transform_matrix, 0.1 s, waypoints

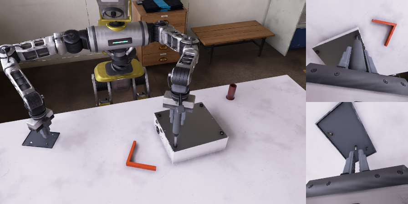R 340 -411 800, -1 1 -100, -77 64 1, 11. L 593 138 997, 0 0 -100, -50 -87 0, 30. Base. Camera 1271 -139 1710, -74 19 -65, 25 97 0
right matrix: -0.642 -0.767 -0.006 0.340 -0.767 0.642 0.005 -0.411 0.000 0.008 -1.000 0.800; gripper: 0.011
left matrix: 0.866 -0.500 -0.001 0.593 -0.500 -0.866 0.000 0.138 0.000 0.001 -1.000 0.997; gripper: 0.030
base: 0.000 0.000 0.000

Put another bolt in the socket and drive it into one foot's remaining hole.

right matrix: -0.633 -0.774 -0.005 0.341 -0.774 0.633 0.005 -0.411 -0.001 0.007 -1.000 0.801
left matrix: 0.864 -0.503 0.001 0.593 -0.503 -0.864 0.002 0.138 0.000 -0.002 -1.000 0.991; gripper: 0.000
base: 0.000 0.000 0.001
